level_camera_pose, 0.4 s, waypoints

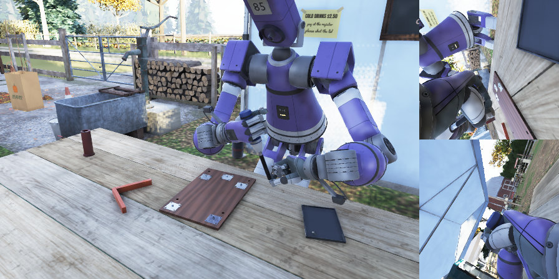R 167 209 751, 92 -40 3, 0 -8 -100, 0, tips 35 64 103, 20 38 68, 6 36 68, -9 33 62. L 167 404 737, -87 46 16, -22 -9 -97, 0, tips 19 -41 106, 19 -54 107, 6 -45 63, -10 -44 55. Base. Camera 498, 0 35 94, 100 0 0
R542552438592460503500492400000t500500500i500500500m500500500r500500500 L542601434413546516478491403000t500500500i500500500m500500500r500500500 B500500500

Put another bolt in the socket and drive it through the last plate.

R542553438592460503500493400000t499502499i501507488m500507490r499511491 L540599434413546516478491403000t500495497i501506497
